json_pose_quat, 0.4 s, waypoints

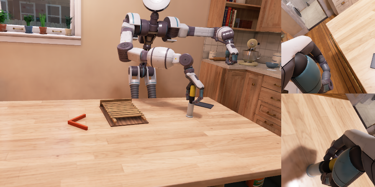R 853 32 119, -7 -20 -98, 81 56 -18, 30, tips 22 35 152, 33 86 154, 10 85 154. L 598 481 305, 0 0 -100, -100 0 0, 0, tips 24 -50 133, 28 -64 135, 9 -54 88. Base. Camera 2050 -702 539, -91 30 -29, 29 96 8
{"right": {"position": [0.853, 0.032, 0.119], "rotation": [0.014, 0.456, 0.883, -0.107], "gripper": 0.030, "thumb": [0.022, 0.035, 0.152], "index": [0.033, 0.086, 0.154], "middle": [0.010, 0.085, 0.154]}, "left": {"position": [0.598, 0.481, 0.305], "rotation": [0.000, 0.707, -0.707, 0.001], "gripper": 0.000, "thumb": [0.024, -0.050, 0.133], "index": [0.028, -0.064, 0.135], "middle": [0.009, -0.054, 0.088]}, "base": [0.000, 0.000, 0.000]}

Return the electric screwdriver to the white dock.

{"right": {"position": [0.853, 0.033, 0.119], "rotation": [0.021, 0.456, 0.883, -0.106], "gripper": 0.034, "thumb": [0.022, 0.030, 0.153], "middle": [0.009, 0.086, 0.155]}, "left": {"gripper": 0.001, "thumb": [0.024, -0.051, 0.133], "index": [0.028, -0.064, 0.134]}}
